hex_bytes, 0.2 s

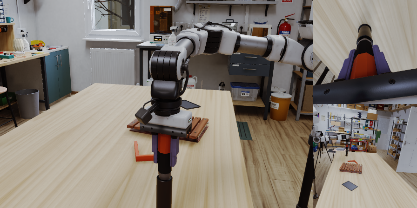R 25 330 633, 0 100 0, -92 0 38, 31. Base. Camera 494, 0 29 96, 100 -1 0

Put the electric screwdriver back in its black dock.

8008008008008008007E7800800800
